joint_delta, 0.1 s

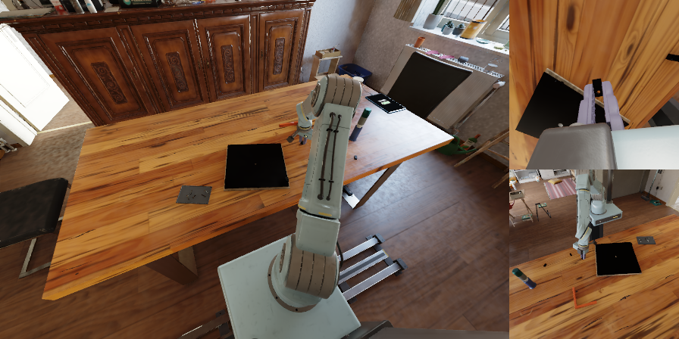R joints 37 51 8 84 -29 44 30, 579 -347 115, 9 -15 -98, -87 -50 0, 11. Torso joints 522. Base. Camera 10 155 745, 59 -25 -77, -39 -92 0

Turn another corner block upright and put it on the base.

R476491494533480416507489
